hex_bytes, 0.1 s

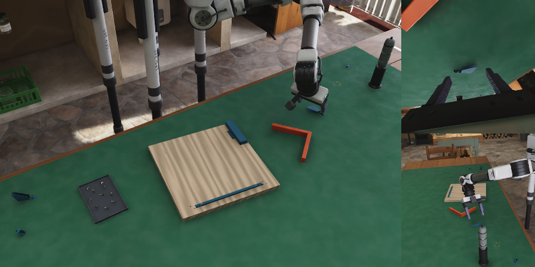R 388 846 1091, 33 85 42, -78 0 62, 79. Base. Camera 896, 0 67 74, 100 0 0

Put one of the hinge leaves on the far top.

7DF7E7815800800800471800800800
